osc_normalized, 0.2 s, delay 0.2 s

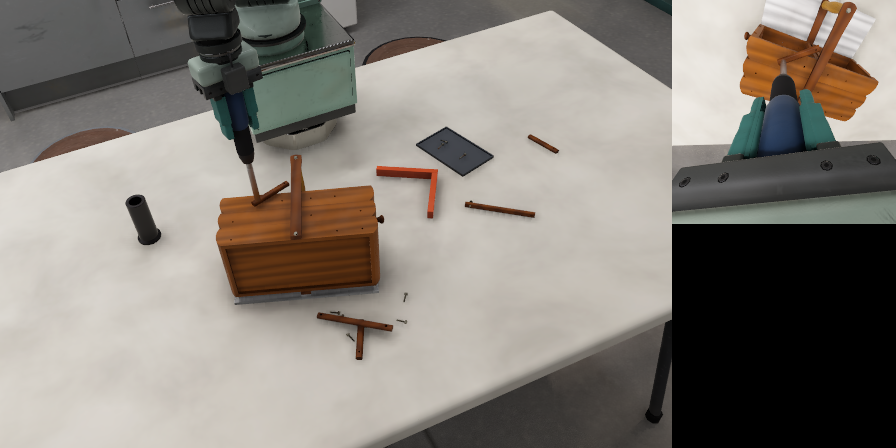R 387 -199 322, 8 1 -100, -16 99 0, 34. Camera 1240 -337 920, -67 22 -70, 39 92 -8

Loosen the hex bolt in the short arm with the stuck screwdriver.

[0.000, 0.000, 0.000, 0.000, 0.000, 0.000, 1.00]
